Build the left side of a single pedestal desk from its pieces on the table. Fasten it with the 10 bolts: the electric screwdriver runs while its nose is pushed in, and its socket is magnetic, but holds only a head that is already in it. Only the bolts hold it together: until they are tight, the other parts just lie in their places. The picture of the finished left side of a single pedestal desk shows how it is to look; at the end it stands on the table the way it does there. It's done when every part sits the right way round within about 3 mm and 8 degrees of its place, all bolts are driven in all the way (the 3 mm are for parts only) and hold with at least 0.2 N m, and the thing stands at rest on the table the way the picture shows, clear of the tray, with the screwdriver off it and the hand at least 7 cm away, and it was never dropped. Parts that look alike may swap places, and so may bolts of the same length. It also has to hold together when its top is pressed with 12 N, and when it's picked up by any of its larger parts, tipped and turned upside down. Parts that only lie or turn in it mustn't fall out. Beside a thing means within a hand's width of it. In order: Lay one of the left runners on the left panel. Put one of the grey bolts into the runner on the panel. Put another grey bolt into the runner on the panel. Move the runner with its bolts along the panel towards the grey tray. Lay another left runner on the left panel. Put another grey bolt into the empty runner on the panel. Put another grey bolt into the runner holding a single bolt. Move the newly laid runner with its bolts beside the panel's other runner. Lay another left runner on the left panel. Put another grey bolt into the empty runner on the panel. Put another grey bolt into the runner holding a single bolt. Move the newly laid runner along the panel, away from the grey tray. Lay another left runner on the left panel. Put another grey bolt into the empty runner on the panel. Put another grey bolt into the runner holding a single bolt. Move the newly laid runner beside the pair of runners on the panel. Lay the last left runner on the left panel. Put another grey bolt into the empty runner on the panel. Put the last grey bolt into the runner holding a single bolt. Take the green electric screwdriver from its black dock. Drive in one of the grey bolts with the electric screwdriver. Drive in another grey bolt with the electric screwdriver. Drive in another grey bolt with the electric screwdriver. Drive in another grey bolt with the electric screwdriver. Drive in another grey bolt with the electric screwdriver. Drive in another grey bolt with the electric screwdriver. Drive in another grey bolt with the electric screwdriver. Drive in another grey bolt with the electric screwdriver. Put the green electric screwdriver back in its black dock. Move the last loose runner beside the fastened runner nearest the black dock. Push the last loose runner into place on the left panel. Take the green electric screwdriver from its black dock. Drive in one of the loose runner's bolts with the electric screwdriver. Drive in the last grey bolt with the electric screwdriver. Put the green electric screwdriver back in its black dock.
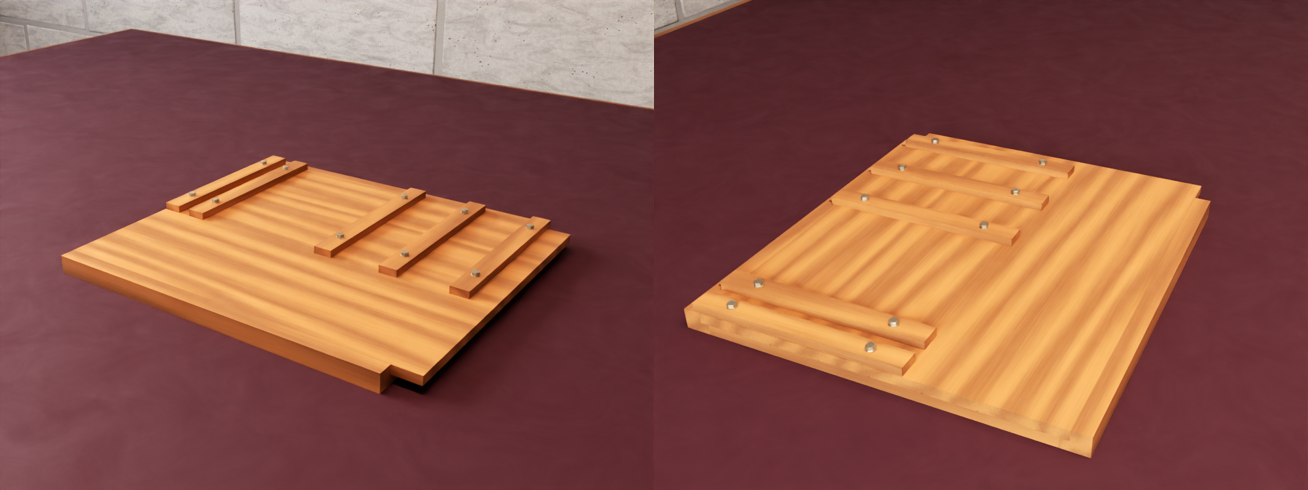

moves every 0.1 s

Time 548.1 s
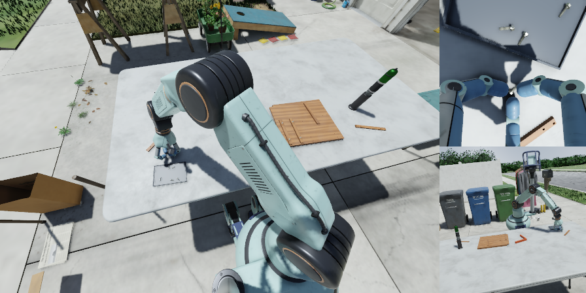C562 R433663321484595472401484502013t500485633i513507632m487508633e495547298 E486562

R500502500500501500500
hold
hold
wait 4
Rt500505500i496498500m504497500
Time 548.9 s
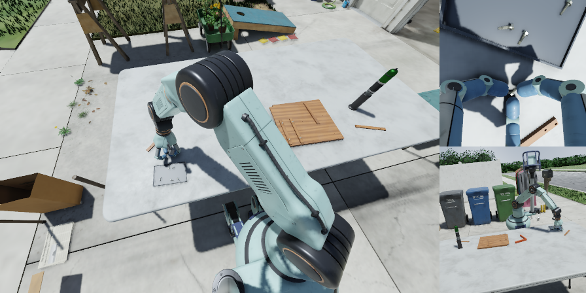C562 R433663321483595472401484503013t500485633i513507632m487508633e495547298 E486562

hold
Rt500505500i496498500m505497500
Rt500505500i496498500m505498500
Rt500505500i496498500m505498500
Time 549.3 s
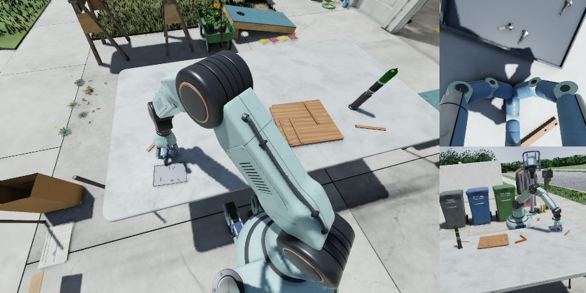C562 R433663321483595472401484503001t500492633i508505633m493504633e495547298 E486562

Rt500505500i496498500m504497500
Rt500502499i498499499m502498498
R500501500t500503497i496497496m505497495
Rt500504496i495497495
